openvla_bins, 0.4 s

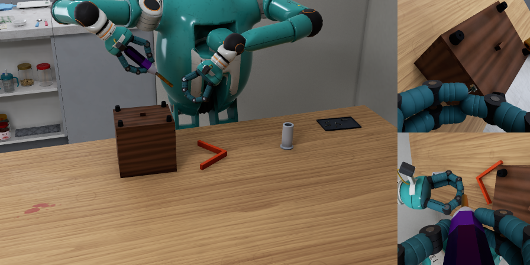R -164 -214 1598, 69 55 47, -66 74 10, 21, tips 0 -19 145, 12 19 146, -12 20 146. L -38 -112 1692, -66 73 16, -71 -68 20, 0, tips 0 5 128, 12 -5 129, -12 -5 130. Base. Camera 1650, -1 -89 -45

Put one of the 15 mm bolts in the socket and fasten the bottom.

128 128 128 128 128 128 13 128 128 128 128 128 128 128 128 128 125 128 127 128 128 129 0 128 128 128 128 128 128 128 128 128 128 128 128
